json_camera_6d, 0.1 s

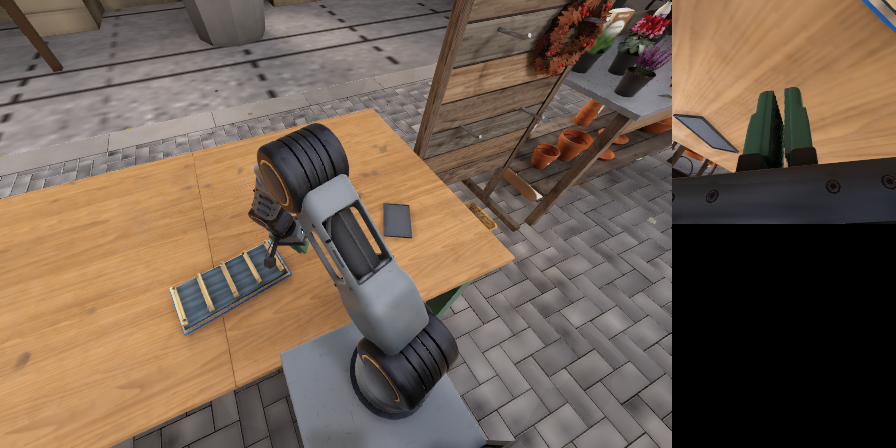R -101 67 829, 37 53 76, -91 3 42, 6. Base. Camera 774, 0 -61 -79
{"arm": {"position": [-0.101, 0.067, 0.829], "rotation": [-0.202, 0.846, -0.494, -0.905, 0.032, 0.424], "gripper": 0.006}, "base": [0.000, 0.000, 0.000]}

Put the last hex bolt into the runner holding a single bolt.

{"arm": {"position": [-0.131, 0.086, 0.817], "rotation": [-0.387, 0.849, -0.361, -0.867, -0.202, 0.456], "gripper": 0.000}, "base": [0.000, 0.000, 0.000]}
